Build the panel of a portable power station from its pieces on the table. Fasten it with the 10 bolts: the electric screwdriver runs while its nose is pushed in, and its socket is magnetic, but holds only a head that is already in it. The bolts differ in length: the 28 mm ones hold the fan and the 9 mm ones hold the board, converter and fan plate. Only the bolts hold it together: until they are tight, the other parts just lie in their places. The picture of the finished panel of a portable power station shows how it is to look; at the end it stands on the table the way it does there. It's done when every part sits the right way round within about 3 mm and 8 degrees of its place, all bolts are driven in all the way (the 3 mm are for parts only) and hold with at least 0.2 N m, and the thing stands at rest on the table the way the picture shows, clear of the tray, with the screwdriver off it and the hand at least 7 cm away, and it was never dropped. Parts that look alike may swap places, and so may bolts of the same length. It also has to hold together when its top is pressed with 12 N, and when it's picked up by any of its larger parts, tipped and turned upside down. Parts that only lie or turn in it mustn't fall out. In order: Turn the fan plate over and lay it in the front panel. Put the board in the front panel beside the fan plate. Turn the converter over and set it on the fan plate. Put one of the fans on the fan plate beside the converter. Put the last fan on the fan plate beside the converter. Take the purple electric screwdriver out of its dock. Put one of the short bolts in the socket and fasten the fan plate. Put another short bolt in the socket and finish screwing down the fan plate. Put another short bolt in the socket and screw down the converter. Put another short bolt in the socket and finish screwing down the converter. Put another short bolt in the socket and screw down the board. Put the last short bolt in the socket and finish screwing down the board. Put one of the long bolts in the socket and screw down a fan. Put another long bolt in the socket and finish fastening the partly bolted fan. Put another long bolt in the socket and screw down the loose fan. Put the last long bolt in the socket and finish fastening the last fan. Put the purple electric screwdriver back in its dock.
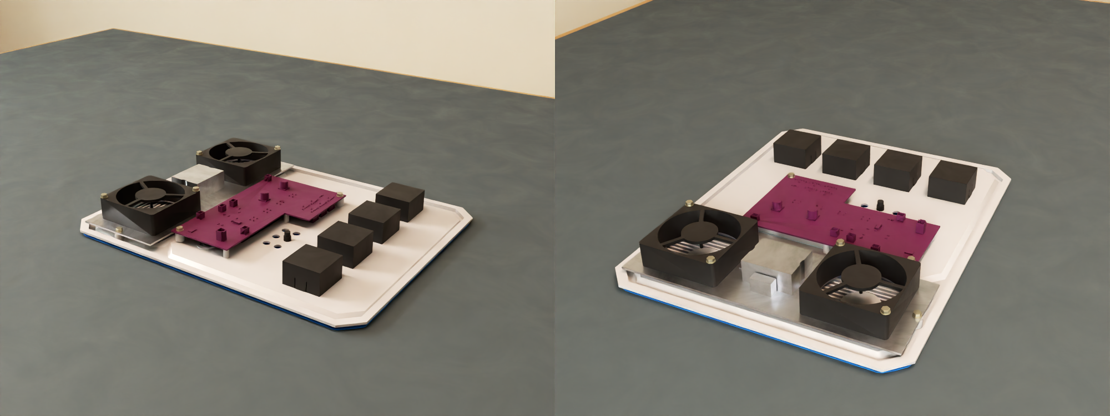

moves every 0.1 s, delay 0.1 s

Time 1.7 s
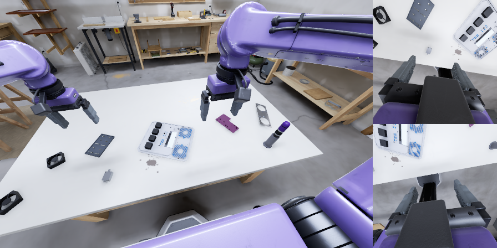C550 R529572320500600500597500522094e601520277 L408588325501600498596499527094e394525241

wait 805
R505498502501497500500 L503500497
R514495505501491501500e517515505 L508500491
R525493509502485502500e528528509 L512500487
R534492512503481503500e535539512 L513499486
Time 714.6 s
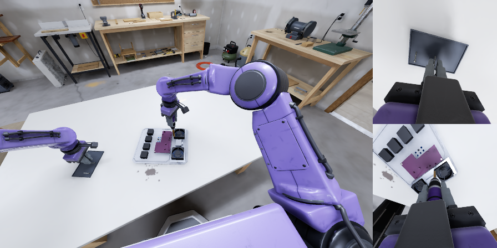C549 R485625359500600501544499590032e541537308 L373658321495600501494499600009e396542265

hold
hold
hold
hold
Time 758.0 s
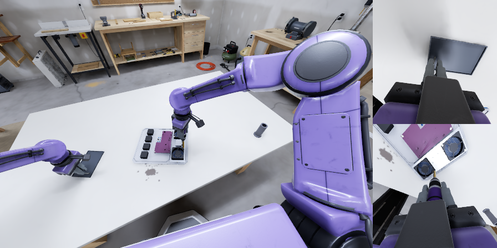C549 R500624340500600501545499590032e559526303 L372659307496600501503499600009e380547244

R500503500
hold
hold
hold
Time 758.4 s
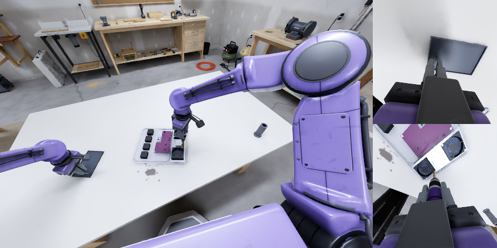C550 R500624339500600501545499590032e559526303 L372659307496600501503499600009e380547244

hold
hold
Re477487484
R500504500
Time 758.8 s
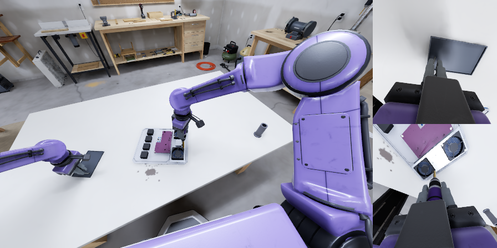C550 R500624339500600501545499590032e559526302 L372659307496600501503499600009e380547244

hold
R500504500
hold
L501500501
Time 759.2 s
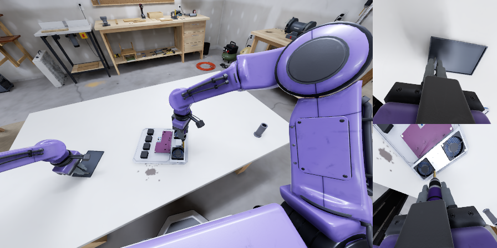C549 R500624340501600501545499590032e554522299 L372659308496600501503499600009e380547244

R500504500
R500504500
hold
hold
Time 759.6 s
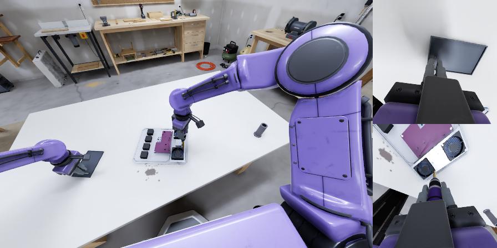C549 R500625339500600501545499590032e553522298 L372659307496600501503499600009e380547244

R500504500
R500505500
hold
R500504500
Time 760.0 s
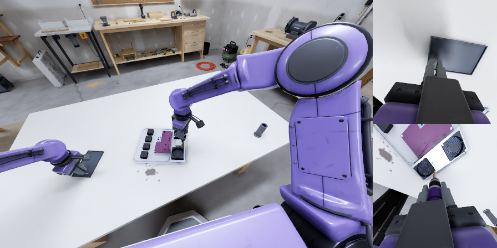C550 R500625339500600501545499590032e553522299 L372659307496600501503499600009e380547244

hold
hold
R500505500
R500504500
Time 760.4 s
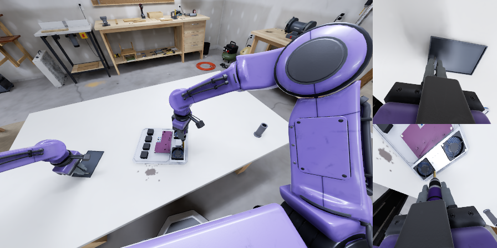C550 R500625339500600501545499590032e553523299 L372659307496600501503499600009e380547244

hold
R500504500
hold
hold
